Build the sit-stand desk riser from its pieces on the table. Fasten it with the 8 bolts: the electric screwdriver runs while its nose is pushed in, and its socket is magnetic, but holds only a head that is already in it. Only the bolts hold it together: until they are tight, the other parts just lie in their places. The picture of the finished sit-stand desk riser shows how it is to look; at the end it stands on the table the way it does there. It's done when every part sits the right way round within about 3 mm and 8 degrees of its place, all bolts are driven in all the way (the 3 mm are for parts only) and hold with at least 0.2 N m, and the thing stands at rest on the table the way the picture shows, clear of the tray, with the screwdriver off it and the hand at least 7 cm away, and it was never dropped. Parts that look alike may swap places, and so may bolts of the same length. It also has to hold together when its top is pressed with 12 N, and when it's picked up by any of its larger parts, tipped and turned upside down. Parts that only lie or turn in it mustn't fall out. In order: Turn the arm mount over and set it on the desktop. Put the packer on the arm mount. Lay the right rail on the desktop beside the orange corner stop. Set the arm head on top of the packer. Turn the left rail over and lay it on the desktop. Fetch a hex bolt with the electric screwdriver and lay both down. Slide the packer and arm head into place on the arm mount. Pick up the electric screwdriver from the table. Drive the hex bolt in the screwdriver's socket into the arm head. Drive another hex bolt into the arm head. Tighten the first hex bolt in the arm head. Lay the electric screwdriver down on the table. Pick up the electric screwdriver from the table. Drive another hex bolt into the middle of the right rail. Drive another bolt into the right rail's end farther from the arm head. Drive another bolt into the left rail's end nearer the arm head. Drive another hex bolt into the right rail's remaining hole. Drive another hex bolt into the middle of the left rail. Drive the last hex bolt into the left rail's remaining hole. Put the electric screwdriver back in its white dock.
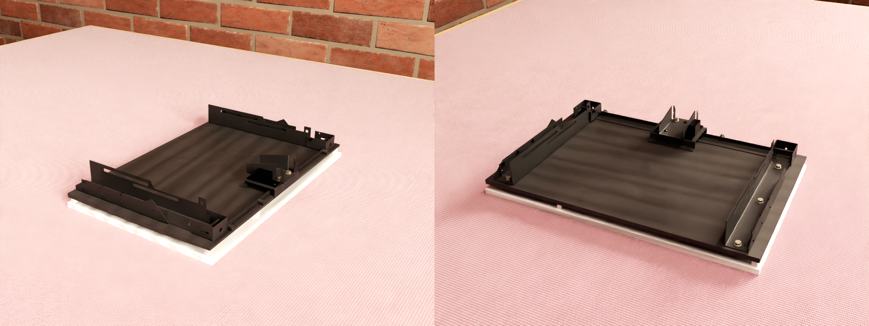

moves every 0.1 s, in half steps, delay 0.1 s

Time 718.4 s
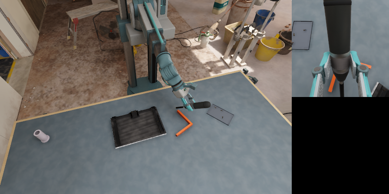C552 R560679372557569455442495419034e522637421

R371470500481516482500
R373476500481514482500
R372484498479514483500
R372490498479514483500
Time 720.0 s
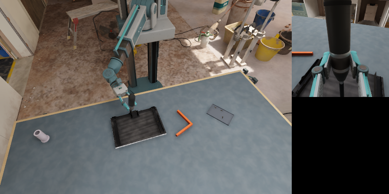C552 R477674371557518420419494441034e453657438

R369508504481512480500
R378512505481510482500
R402524504486508486500
R432534502491506491500
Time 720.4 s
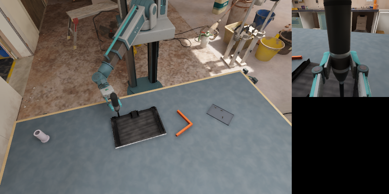C552 R455676372553503415415497447034e434667440

R464538499
R484532498
R494520499
hold
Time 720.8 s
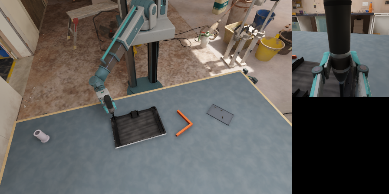C552 R450681371551500414414497449034e430673440

hold
hold
hold
hold
hold
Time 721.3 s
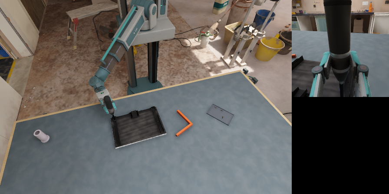C552 R450682371551500414414497449034e430674440

hold
hold
hold
hold
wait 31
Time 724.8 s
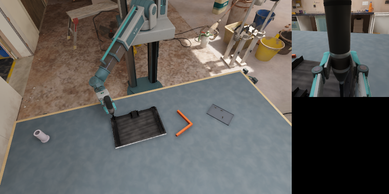C552 R450682371551500414414497449034e430674440

hold
hold
hold
hold
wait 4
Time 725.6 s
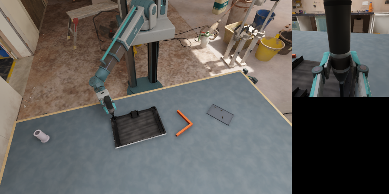C552 R450682371551500414414497449034e430674440

R500500500
R500504498
R500508498
R498518498
R498524498
